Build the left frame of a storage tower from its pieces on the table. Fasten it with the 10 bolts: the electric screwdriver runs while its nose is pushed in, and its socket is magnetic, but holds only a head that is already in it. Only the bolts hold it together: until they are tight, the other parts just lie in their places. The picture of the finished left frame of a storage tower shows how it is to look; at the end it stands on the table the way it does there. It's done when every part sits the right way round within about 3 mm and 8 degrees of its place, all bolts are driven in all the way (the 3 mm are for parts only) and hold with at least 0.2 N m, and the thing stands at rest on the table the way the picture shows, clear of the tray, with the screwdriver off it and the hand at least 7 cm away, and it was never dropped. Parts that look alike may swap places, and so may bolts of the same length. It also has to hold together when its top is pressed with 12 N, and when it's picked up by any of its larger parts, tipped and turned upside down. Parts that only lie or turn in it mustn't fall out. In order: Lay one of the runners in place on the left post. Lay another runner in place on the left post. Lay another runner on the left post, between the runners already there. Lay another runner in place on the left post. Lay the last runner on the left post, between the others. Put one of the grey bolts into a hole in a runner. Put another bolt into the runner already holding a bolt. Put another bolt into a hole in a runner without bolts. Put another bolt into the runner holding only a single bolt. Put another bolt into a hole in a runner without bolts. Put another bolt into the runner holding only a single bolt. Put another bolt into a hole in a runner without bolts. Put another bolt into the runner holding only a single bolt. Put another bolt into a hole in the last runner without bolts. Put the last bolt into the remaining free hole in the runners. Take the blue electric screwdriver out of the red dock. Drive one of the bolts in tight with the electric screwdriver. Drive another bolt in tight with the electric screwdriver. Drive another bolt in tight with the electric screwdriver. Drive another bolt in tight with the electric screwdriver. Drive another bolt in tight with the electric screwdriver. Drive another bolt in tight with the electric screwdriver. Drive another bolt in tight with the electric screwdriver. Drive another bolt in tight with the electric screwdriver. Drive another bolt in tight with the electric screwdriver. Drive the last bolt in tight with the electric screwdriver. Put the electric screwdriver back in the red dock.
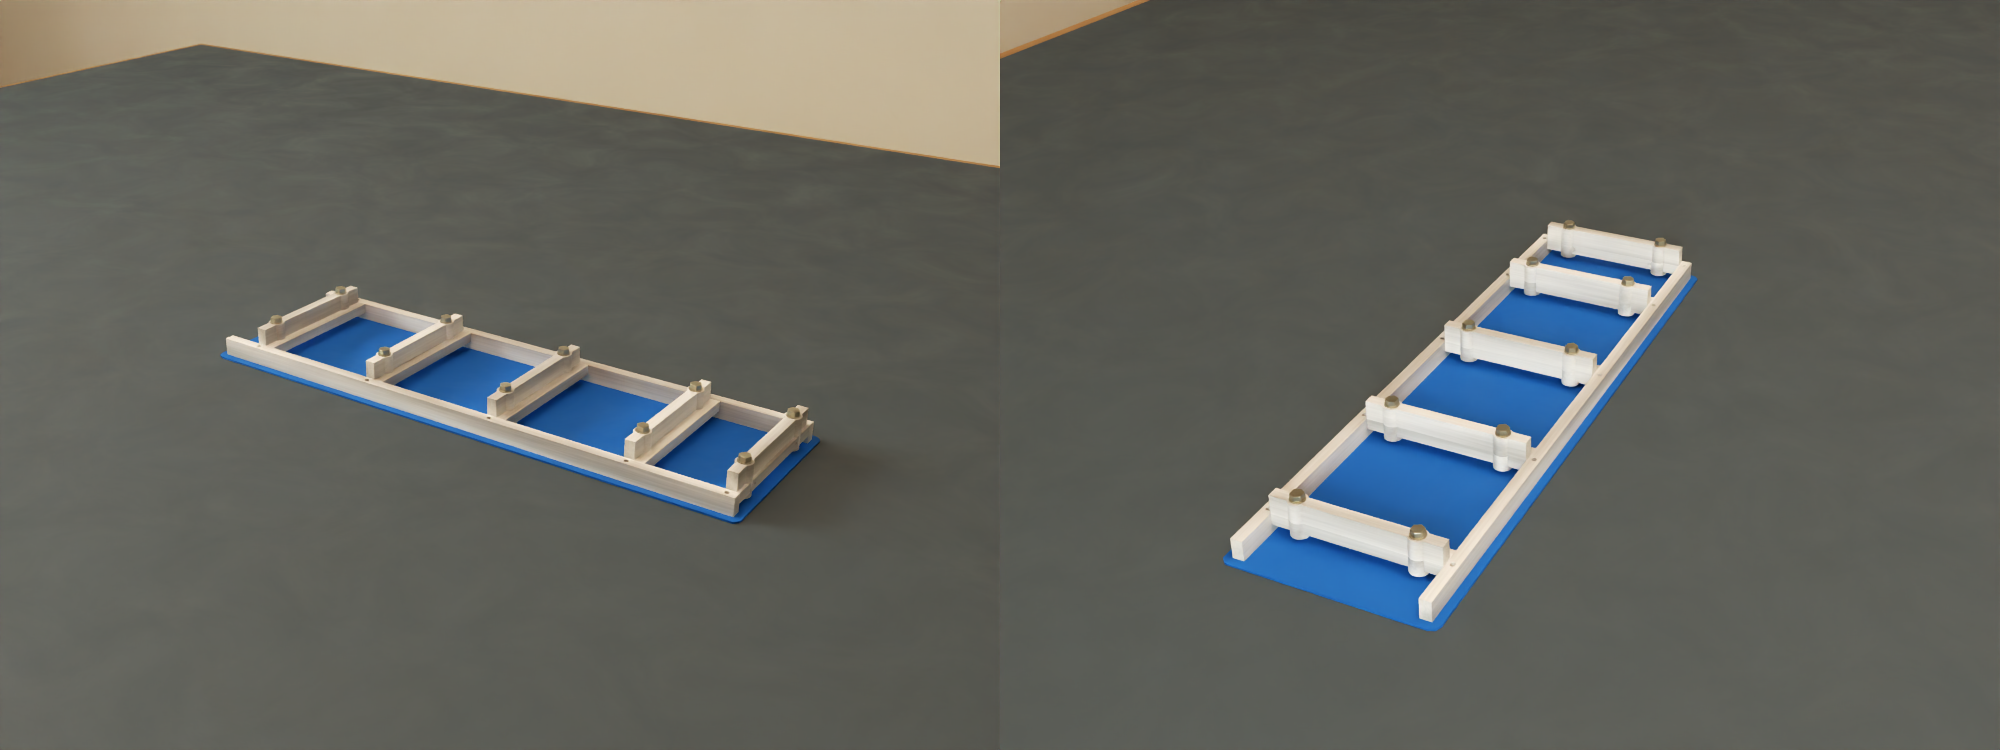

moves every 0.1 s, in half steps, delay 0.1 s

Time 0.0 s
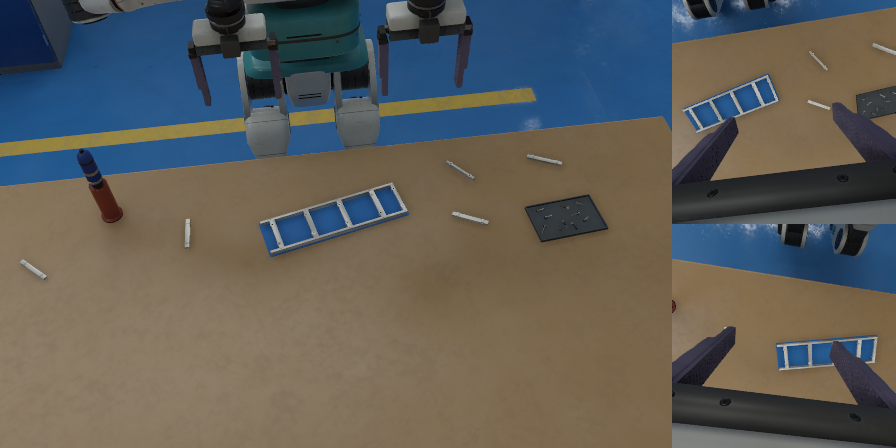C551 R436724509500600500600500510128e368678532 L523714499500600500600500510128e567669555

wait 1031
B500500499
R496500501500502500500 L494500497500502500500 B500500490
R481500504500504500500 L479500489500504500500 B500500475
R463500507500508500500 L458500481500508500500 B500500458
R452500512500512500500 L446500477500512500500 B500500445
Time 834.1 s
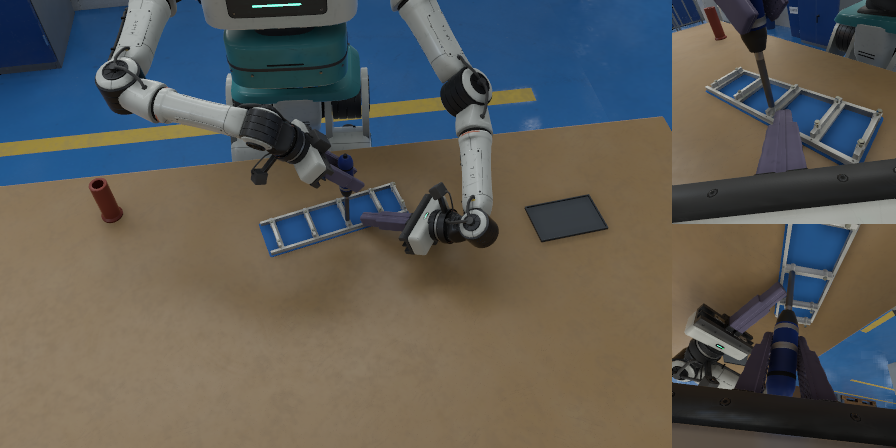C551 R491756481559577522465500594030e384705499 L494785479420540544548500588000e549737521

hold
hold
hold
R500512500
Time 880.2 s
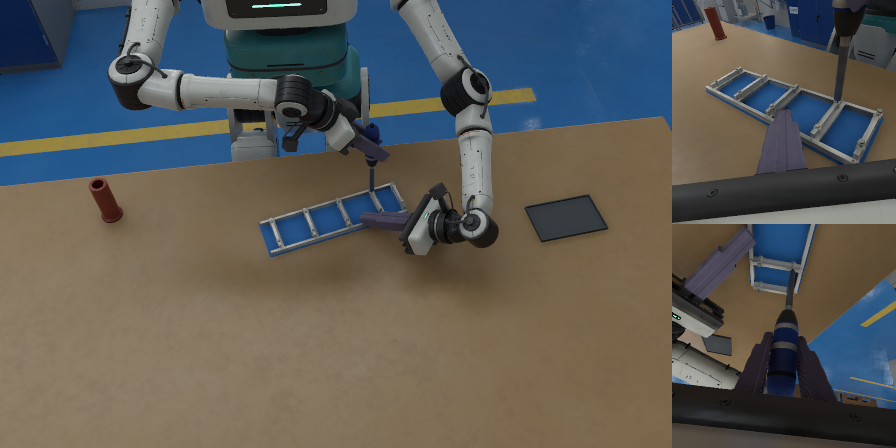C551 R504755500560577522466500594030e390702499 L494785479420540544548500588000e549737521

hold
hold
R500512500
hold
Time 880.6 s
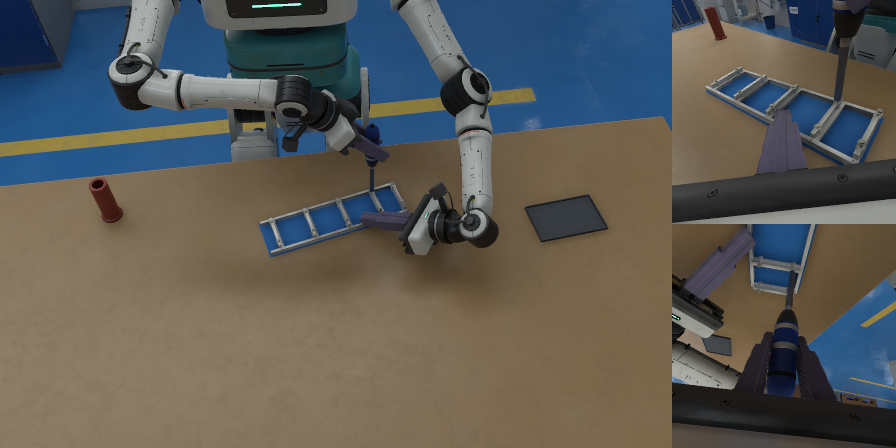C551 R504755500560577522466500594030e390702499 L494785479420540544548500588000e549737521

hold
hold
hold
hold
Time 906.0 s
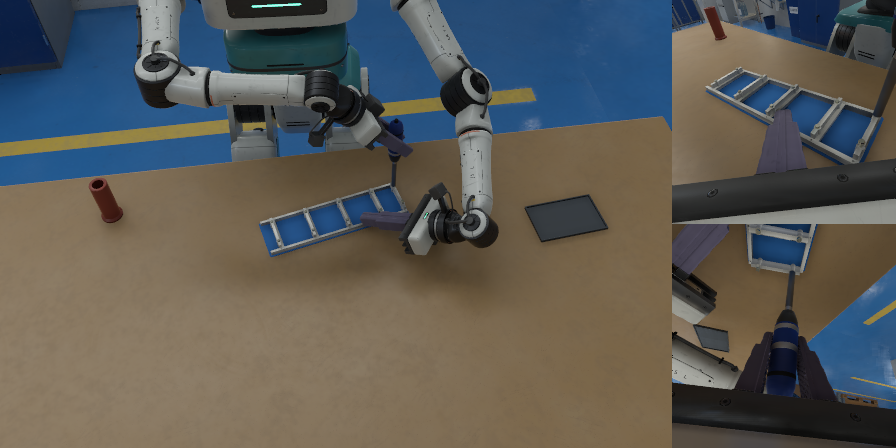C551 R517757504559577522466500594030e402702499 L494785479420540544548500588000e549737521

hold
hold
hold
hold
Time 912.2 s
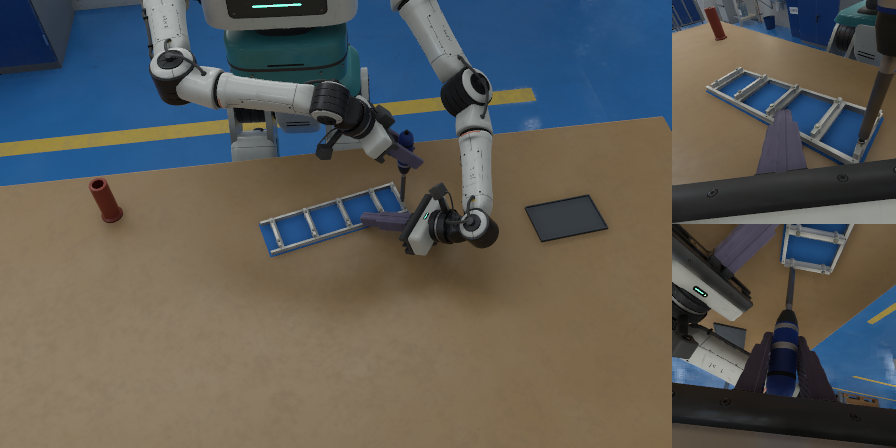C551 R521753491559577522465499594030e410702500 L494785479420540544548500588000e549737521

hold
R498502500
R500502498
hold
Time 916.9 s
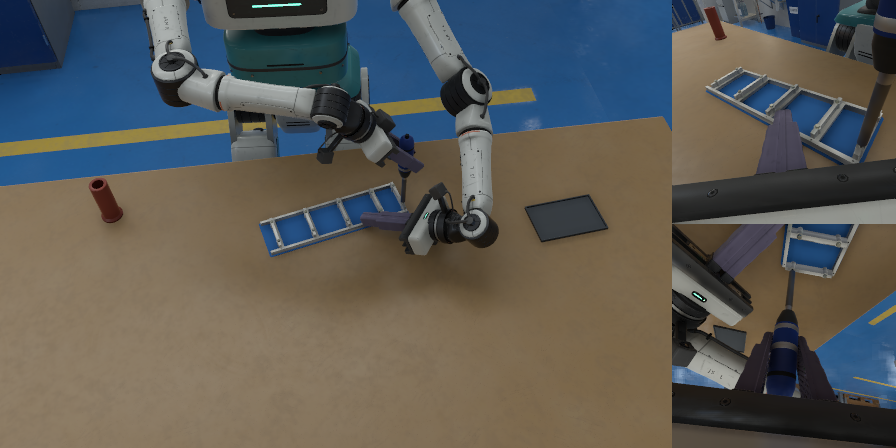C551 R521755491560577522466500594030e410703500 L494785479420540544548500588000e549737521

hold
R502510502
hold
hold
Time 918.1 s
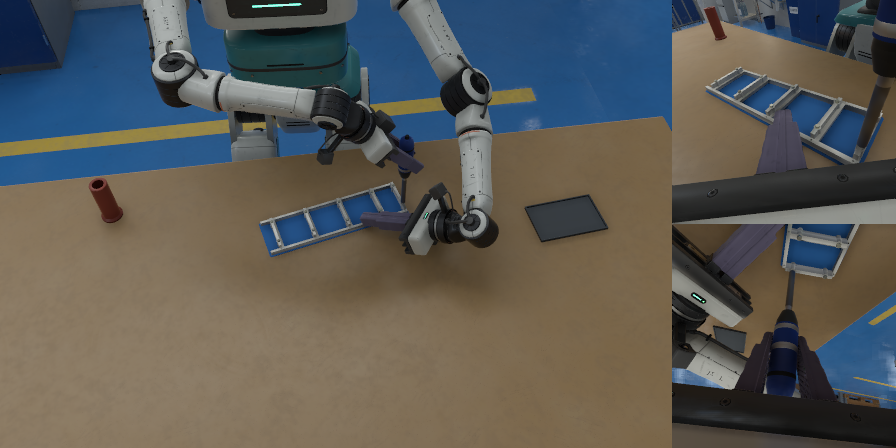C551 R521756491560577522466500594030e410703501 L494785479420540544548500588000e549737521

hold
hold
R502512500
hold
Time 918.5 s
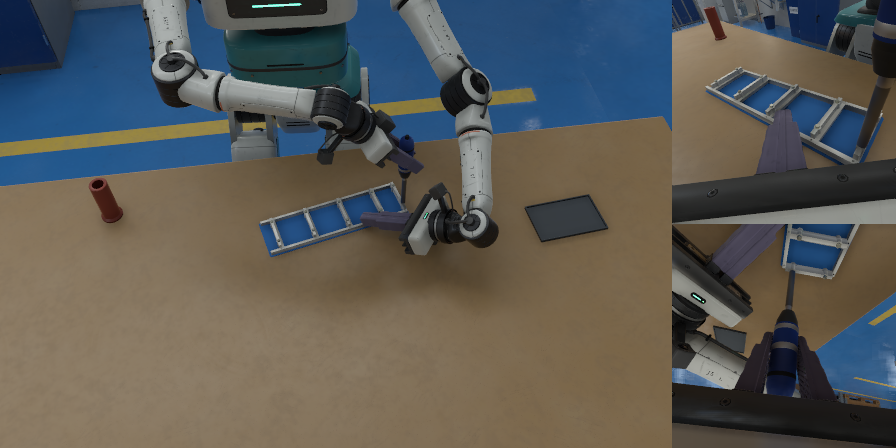C551 R521756491560577522466500594030e410703501 L494785479420540544548500588000e549737521

hold
R500512502
hold
hold
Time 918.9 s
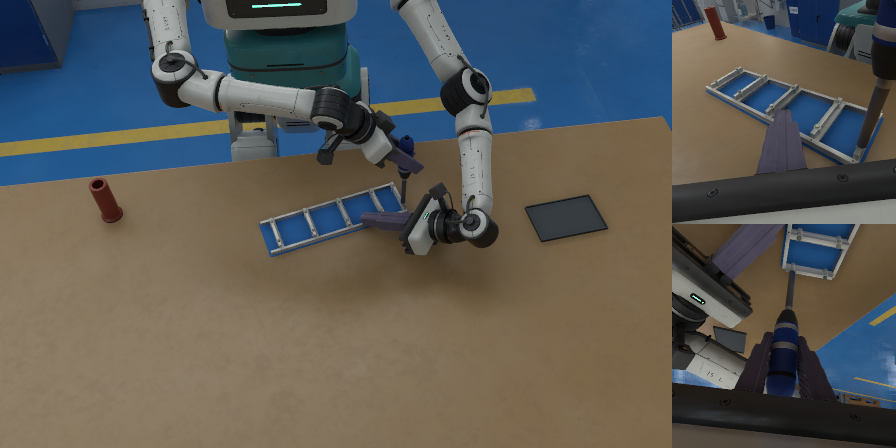C551 R521756491560577522466500594030e410703500 L494785479420540544548500588000e549737521

hold
R502510500
hold
R502512500
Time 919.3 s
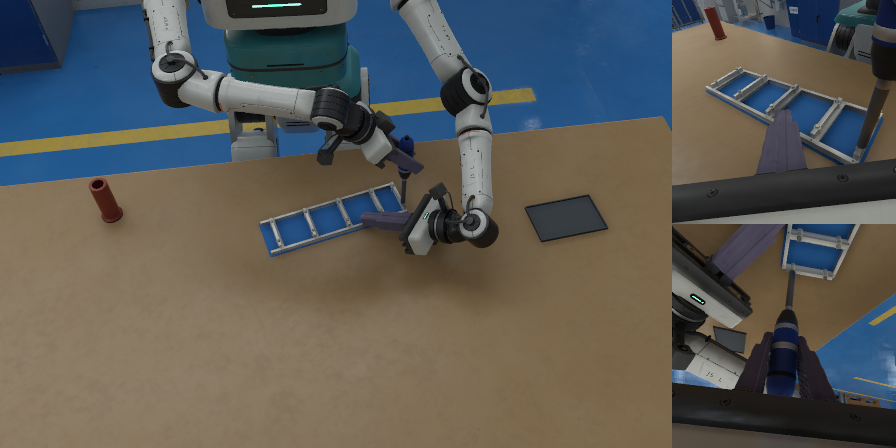C551 R521756491560577522466500594030e410703500 L494785479420540544548500588000e549737521

hold
hold
hold
hold
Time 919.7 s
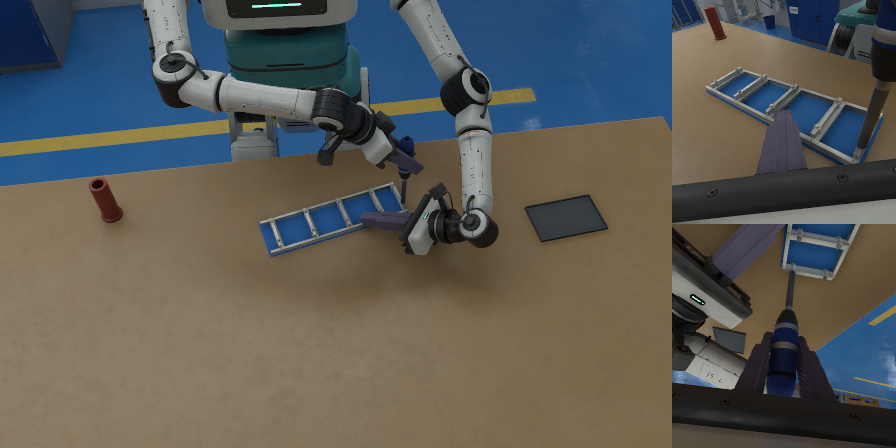C551 R521756491559577522466500594030e410704501 L494785479420540544548500588000e549737521

hold
hold
R500512500
hold
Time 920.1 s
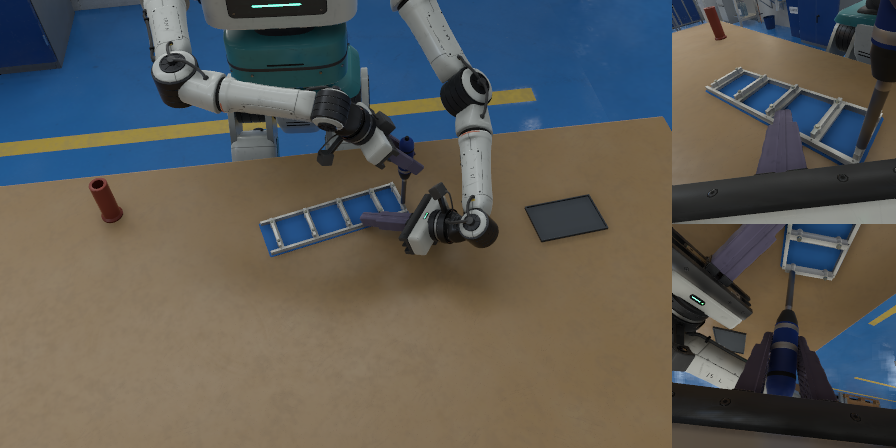C551 R521756491560577522466500594030e410704501 L494785479420540544548500588000e549737521

hold
hold
R502512500
R502514498
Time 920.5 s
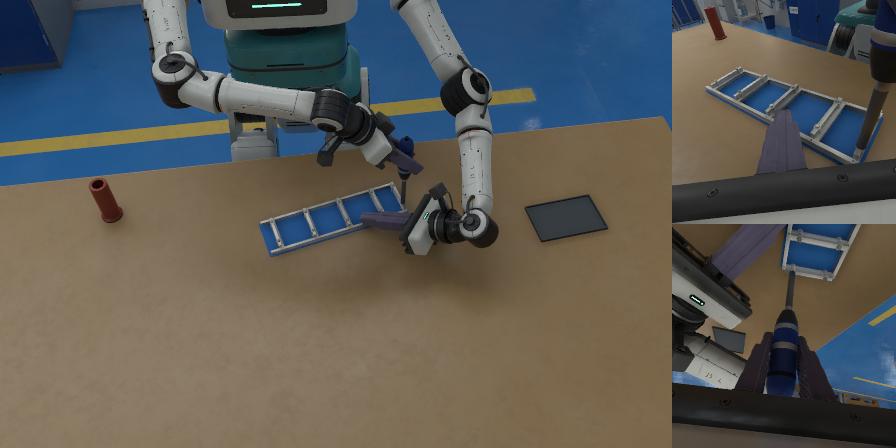C551 R521757491560577522465500594030e410704501 L494785479420540544548500588000e549737521

hold
hold
hold
hold
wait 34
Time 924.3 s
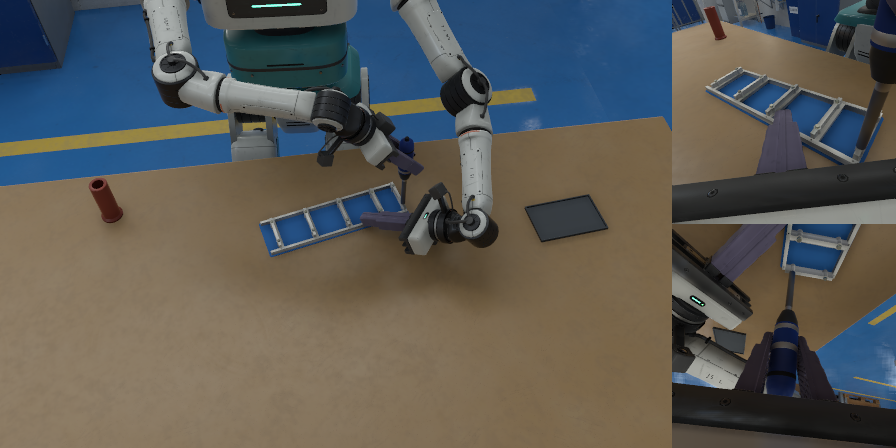C551 R521757491560577522466500594030e410704501 L494785479420540544548500588000e549737521

hold
hold
hold
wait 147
R500506500
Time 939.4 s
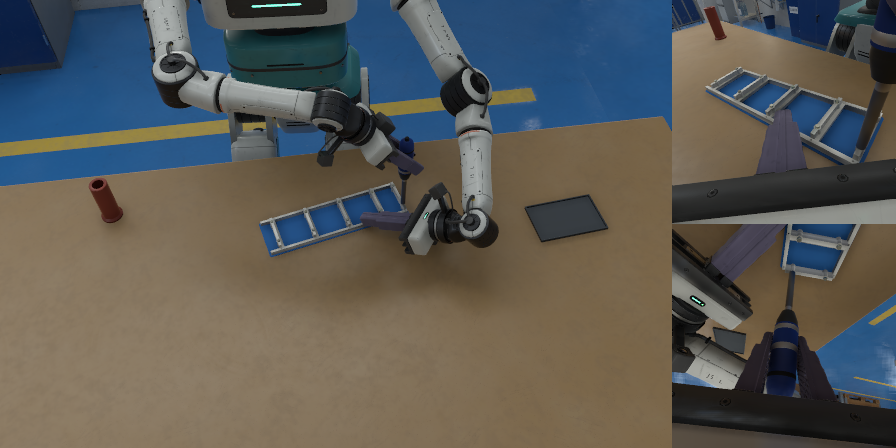C551 R521757491560577522466500594030e410704501 L494785479420540544548500588000e549737521

R500498500
R500482500
R500466498
R500454498
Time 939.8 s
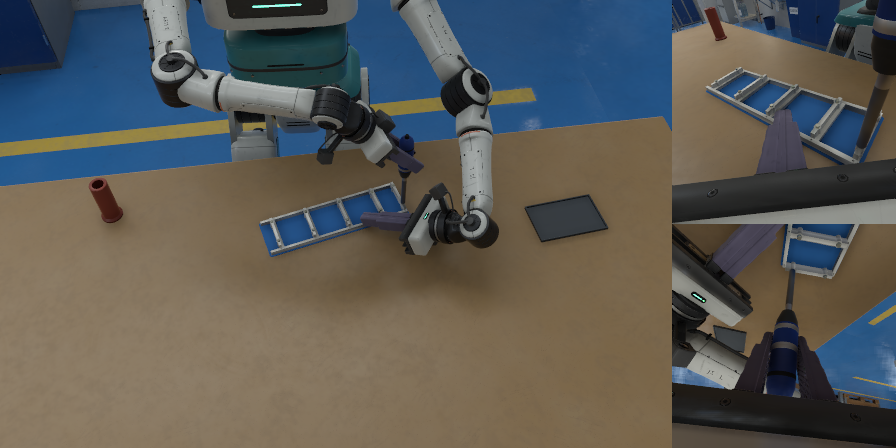C551 R521754491560577522466500594030e410703500 L494785479419540544548500588000e549737521

R500458500
R490472501
R476482499500502500500
R452484500500506500500e445496491 L502502502
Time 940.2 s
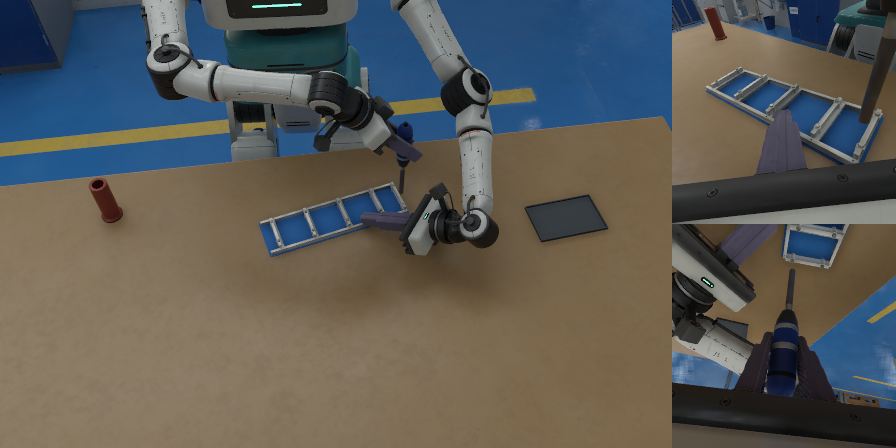C551 R519747491559578522466500594030e409698500 L494785479420540544548500588000e549737521

R428480499500508500500 L502490502500500496514e511498505
R407474498500510500500e402486494 L500462502498502498510
R397472499502510502500 L502438502500500500520e535496512
R395466499502510502500e396474509 L500418500
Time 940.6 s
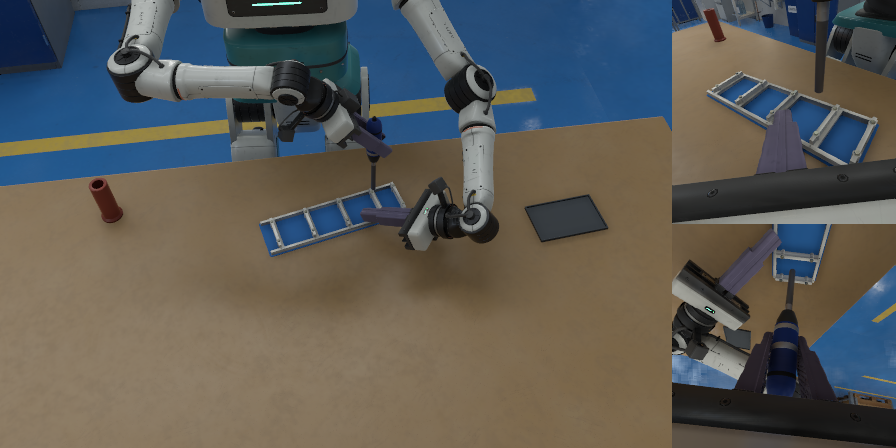C551 R499741491561578516474500597030e386696499 L494777479420541544549500587006e553734522

R395470499502510502500 L498416502500500500524e531488508
R396466497500510502500e402478524 L500410498
R395474499502510502500 L504420500502500500530
R397468499500510500500 L504438500
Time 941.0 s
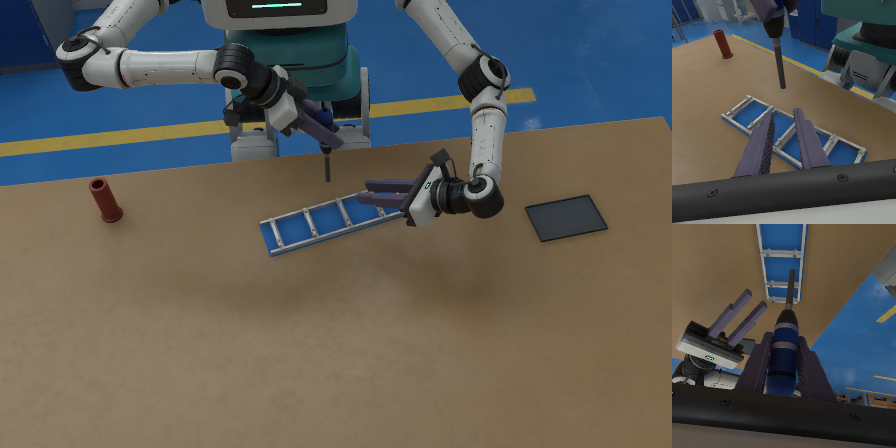C551 R479735491561578512481500598030e369693502 L494761479420542544548500588037e558732524

R395474503500510500500 L500470502
R393476503502510502500 L498488500
R391480502502510502500 L498496500
R391480502500510500500 L500498500
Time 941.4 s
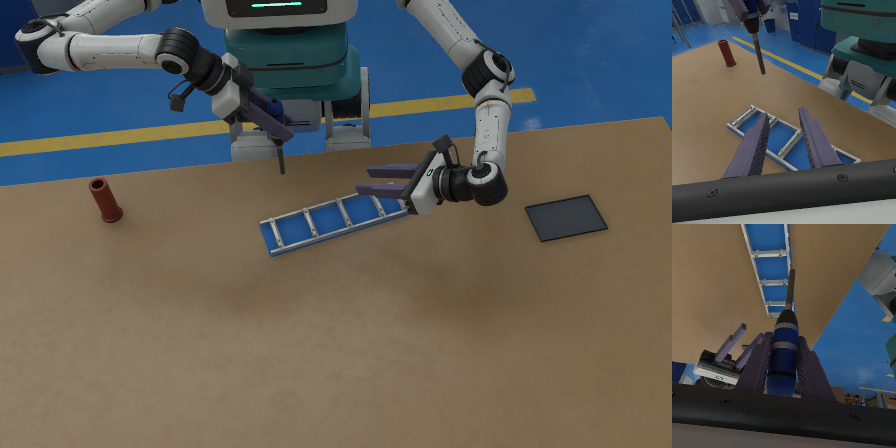C551 R453729492562578506491500600030e343691516 L494754479420541544548500588040e560729523

R395480503500512500500
R397480501502512500500
R398482497502510502500 L500500498
R396486493500510500500
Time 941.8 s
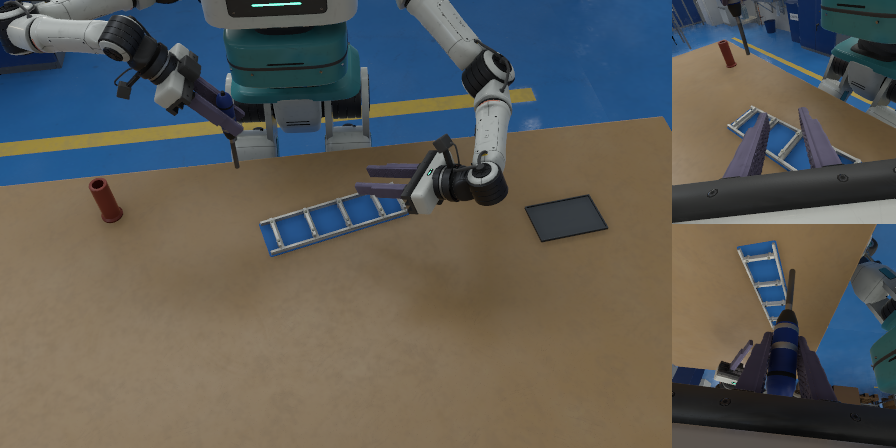C551 R430725492562578500500500600030e328692533 L494754479420541544548500588040e559729523

R396488491500510500500
R396490493500512500500
R396492495500512500500
R396494497502510500500
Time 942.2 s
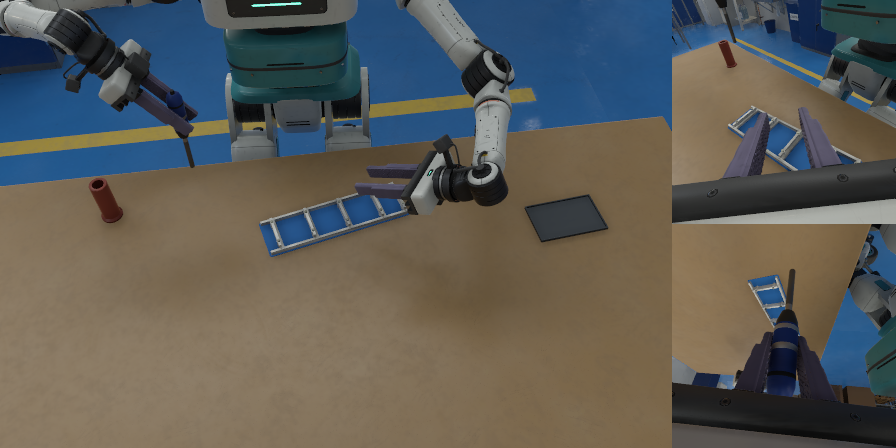C551 R410723491562578495508501600030e321693546 L494754479420541544548500588040e559729523

R398494495502510500500
R398492493500512500500 L500500500
R396494493500512498500
R396496493500510498500
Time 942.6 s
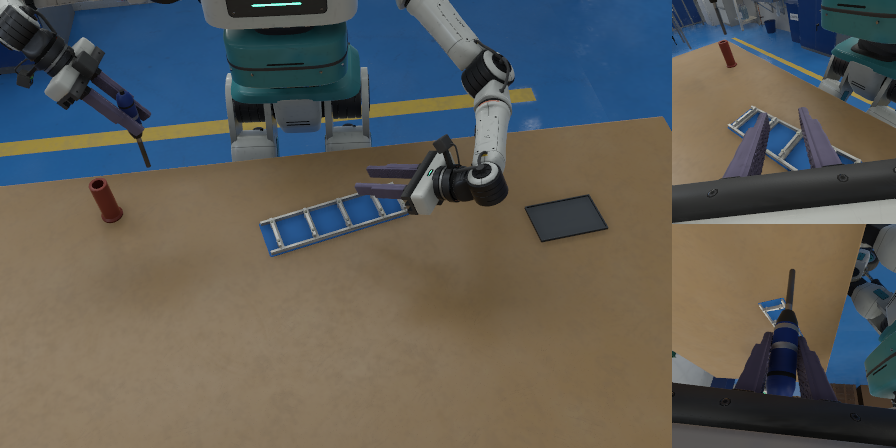C551 R384722490563577489517500598030e316694564 L494754479420541544548500588040e559729523

R396496493500510500500
R404500496500510500500
R417506502500510500500e497508528
R443518503500508500500
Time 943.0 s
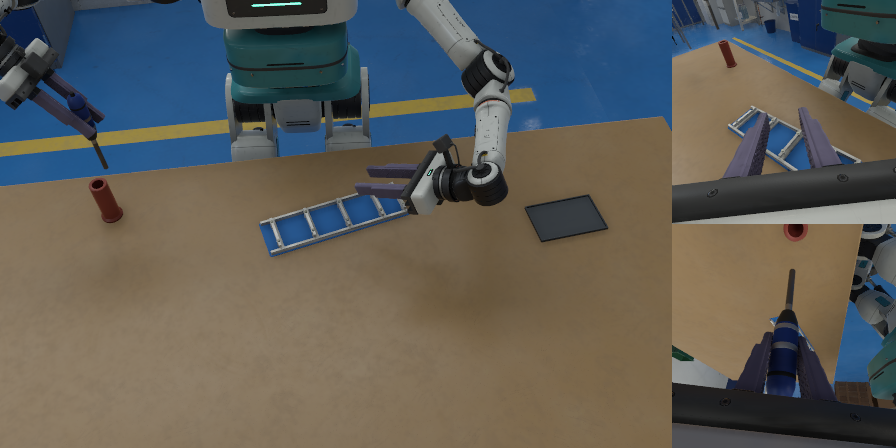C551 R365722490563576485524500597030e316694570 L494754479420541544548500588040e559729523

R468530502
R486542500
R496552501
R500554500
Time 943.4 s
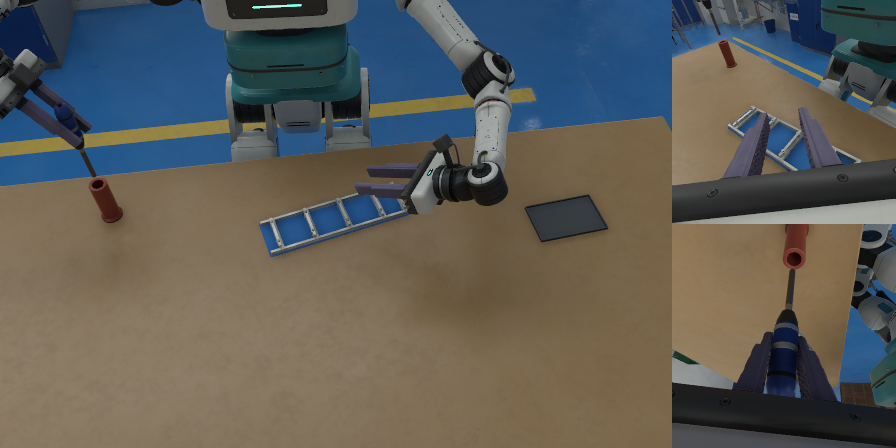C551 R359731490562576483526500596030e315695575 L494754479420541544548500588040e560729523

R500554498
R498554500
R496554501
R498552502
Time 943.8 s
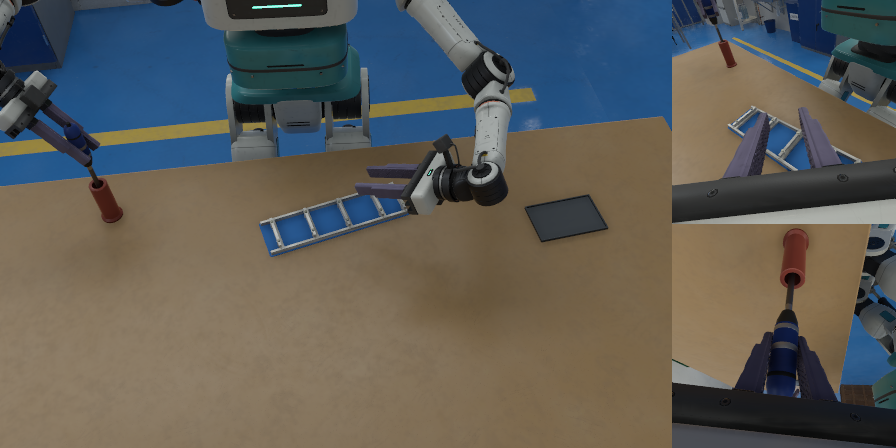C551 R359742490562576483526500596030e315695576 L494754479420541544548500588040e560729523

R500550502
R500546502
R500544502
R500536502
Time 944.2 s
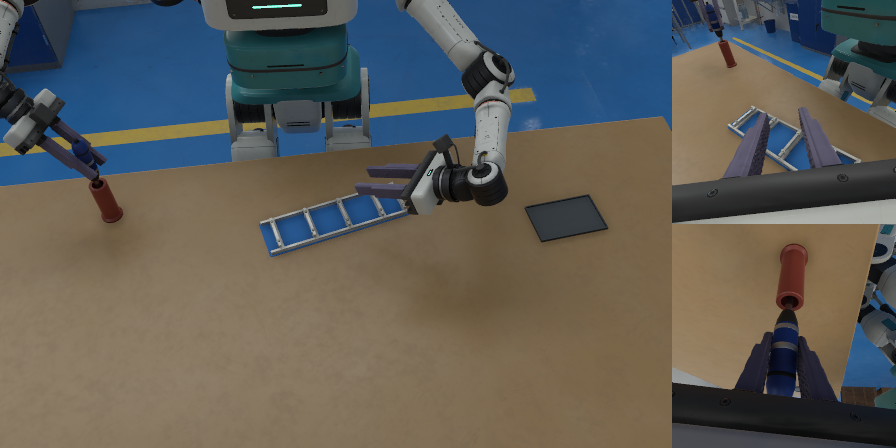C551 R358753491562576483526500596030e315695577 L494754479420541544548500588040e560729523

R502526500
R500516500
R500508500
R500502500
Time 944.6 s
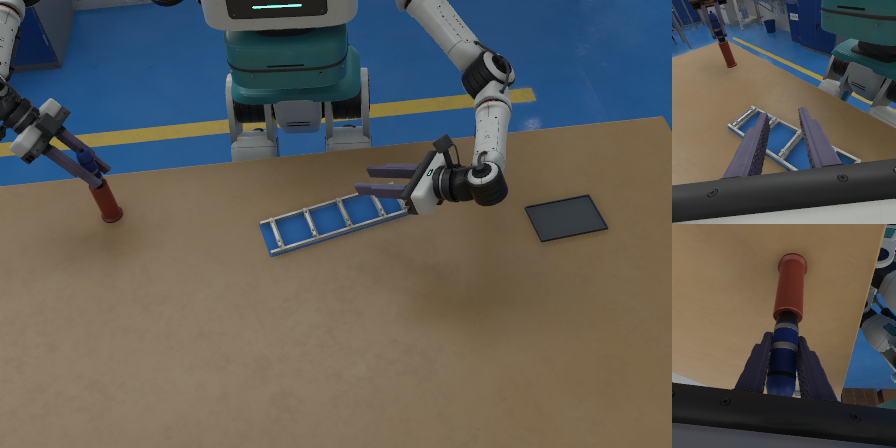C551 R358759491562576483526500596030e315696576 L494754479420541544548500588040e560729523

R500500500
R498500502
hold
R500500502
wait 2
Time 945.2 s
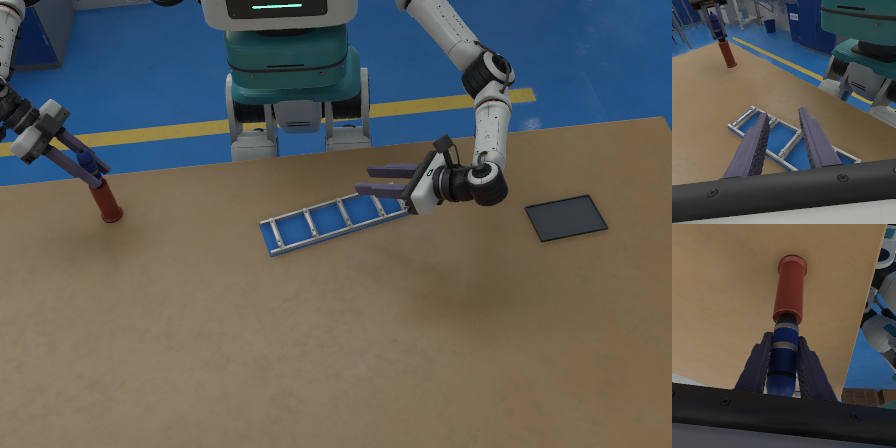C551 R358759491562576483527500596030e315696577 L494754479420541544548500588040e560729523

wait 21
R500500500500500500526
hold
hold
hold
R500500500
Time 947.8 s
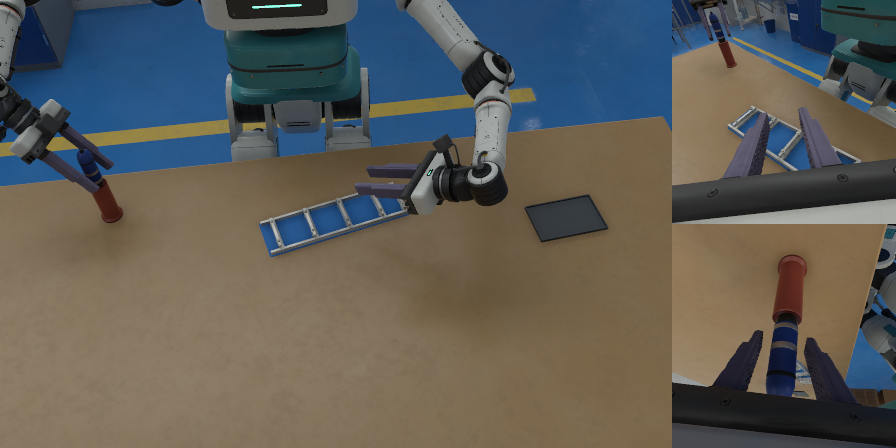C551 R358759491562576483526500596056e315696577 L494754479420541544548500588040e560729523

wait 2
R496496501
R492490503
R479476503
R465460506
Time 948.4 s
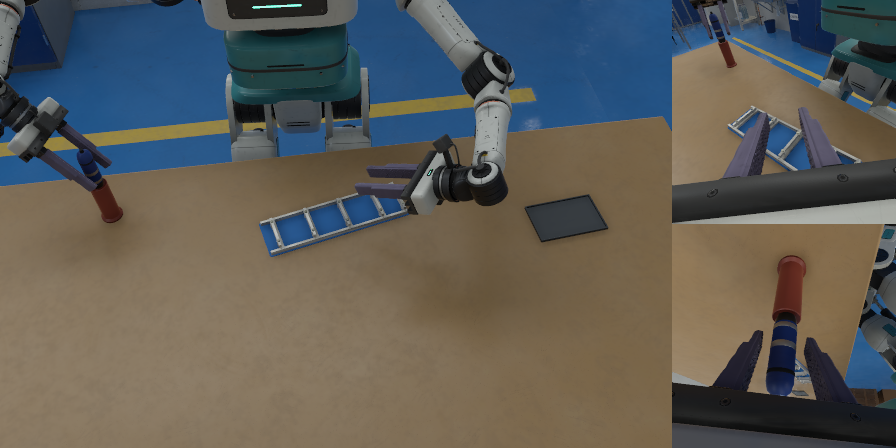C551 R357757491562576483526500596056e315695577 L494754479420541544548500588040e560729523

R455444508
R448434512
R450436512
R459446509
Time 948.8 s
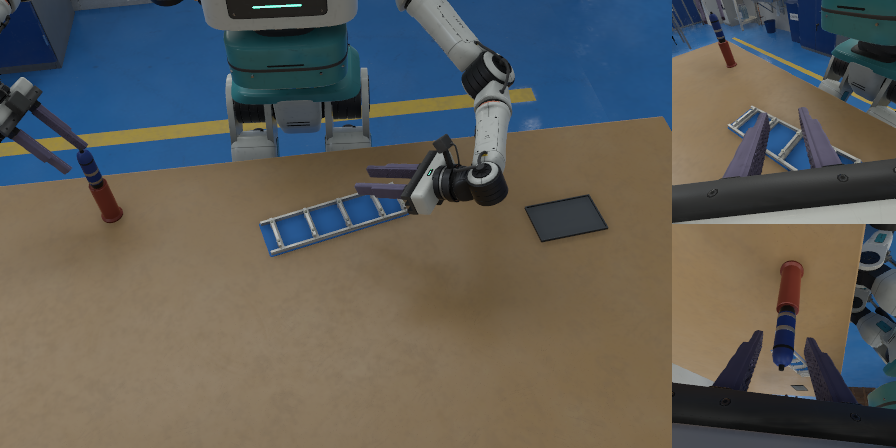C551 R347745494562576483527500596056e315694580 L494754479420541544548500588040e560729523

R473464507
R485482504
R494494501
hold
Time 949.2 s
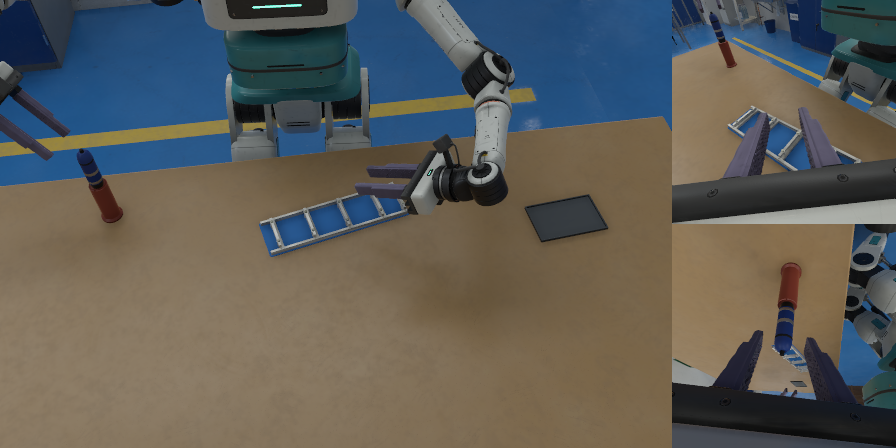C551 R341738495562576483526500596056e316694580 L494754479420541544548500588040e560729523

hold
hold
hold
hold
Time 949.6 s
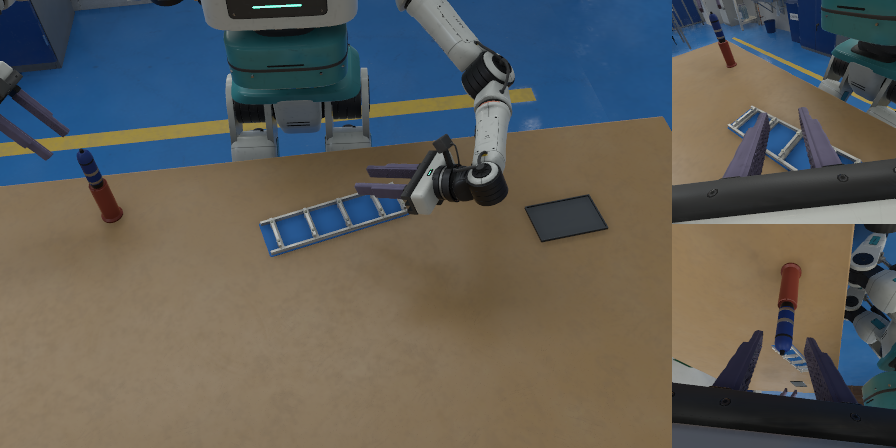C551 R341738495562576483526500596056e316694580 L494754479420541544548500588040e560729523

hold
hold
hold
hold
